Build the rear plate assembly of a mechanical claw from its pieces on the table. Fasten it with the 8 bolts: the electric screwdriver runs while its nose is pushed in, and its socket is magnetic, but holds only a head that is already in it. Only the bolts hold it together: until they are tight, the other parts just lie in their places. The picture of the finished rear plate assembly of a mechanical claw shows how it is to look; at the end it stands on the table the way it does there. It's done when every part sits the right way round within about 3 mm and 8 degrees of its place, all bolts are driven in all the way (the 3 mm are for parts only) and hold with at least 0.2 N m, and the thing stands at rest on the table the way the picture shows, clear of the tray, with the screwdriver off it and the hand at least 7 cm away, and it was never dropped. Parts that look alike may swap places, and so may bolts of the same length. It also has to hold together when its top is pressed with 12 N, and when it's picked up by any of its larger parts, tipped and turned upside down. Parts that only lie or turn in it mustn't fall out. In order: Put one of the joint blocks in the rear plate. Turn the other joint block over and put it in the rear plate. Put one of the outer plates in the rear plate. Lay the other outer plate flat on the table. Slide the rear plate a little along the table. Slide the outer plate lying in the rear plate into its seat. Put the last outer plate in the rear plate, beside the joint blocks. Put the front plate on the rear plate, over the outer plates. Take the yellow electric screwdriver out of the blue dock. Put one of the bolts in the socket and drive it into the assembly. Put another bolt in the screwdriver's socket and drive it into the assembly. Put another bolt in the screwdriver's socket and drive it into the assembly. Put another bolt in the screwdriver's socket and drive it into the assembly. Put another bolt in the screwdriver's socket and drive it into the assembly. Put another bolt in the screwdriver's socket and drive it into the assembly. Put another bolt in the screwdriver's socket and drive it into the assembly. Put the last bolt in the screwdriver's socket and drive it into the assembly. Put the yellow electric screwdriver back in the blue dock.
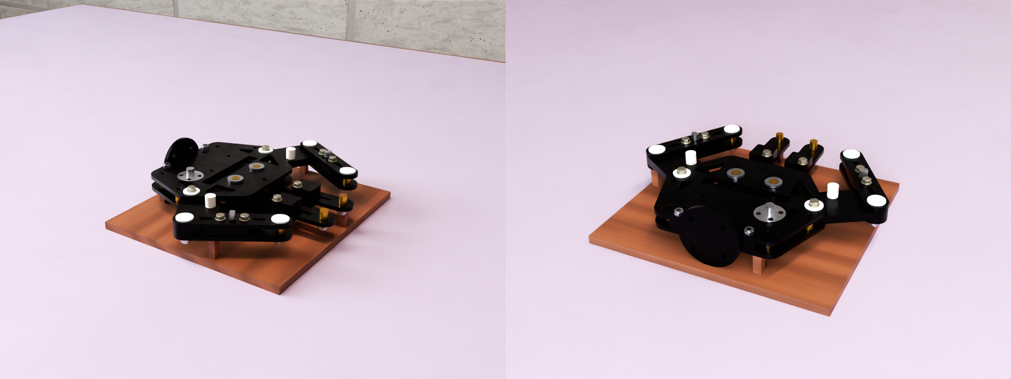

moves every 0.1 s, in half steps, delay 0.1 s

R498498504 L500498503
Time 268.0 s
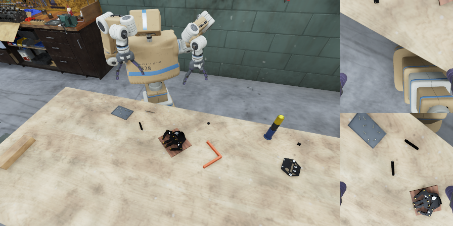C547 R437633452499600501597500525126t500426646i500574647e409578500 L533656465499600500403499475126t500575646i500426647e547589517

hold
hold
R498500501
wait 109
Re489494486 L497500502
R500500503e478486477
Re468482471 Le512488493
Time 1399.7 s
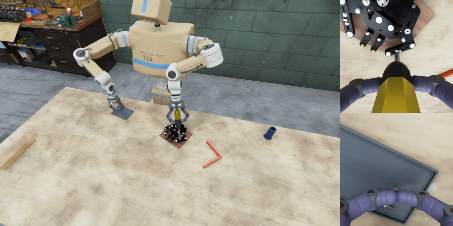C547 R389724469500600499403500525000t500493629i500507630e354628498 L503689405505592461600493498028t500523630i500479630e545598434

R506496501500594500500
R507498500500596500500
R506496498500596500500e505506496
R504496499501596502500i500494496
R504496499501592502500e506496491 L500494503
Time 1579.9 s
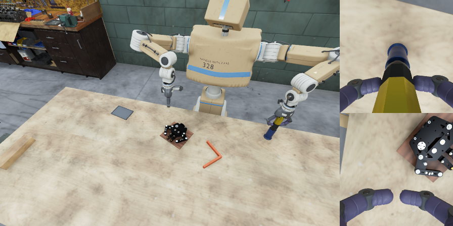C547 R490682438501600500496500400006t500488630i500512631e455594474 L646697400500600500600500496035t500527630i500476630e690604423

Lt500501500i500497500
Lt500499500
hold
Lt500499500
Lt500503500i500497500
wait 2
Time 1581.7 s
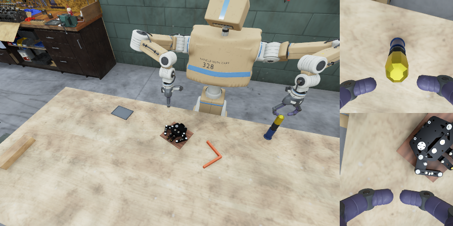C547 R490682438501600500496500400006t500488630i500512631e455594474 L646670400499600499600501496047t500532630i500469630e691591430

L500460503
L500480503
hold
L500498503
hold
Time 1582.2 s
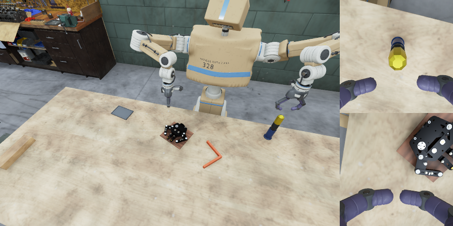C547 R490682438501600500496500400006t500488630i500512631e455594474 L646664400500600500600500496047t500532630i500469630e690587432

hold
hold
hold
hold
hold
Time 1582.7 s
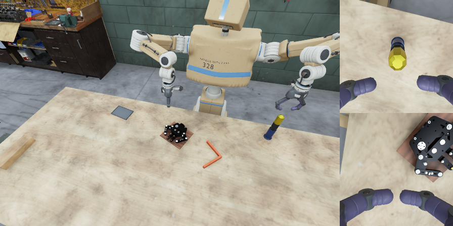C547 R490682438501600500496500400006t500488630i500512631e455594474 L646664400500600500600500496047t500532630i500469630e690587432

hold
hold
hold
hold
hold
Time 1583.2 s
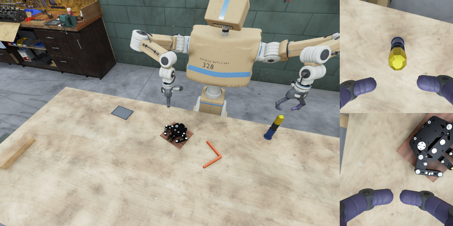C547 R490682438501600500496500400006t500488630i500512631e455594474 L646664400500600500600500496047t500532630i500469630e690587432

done
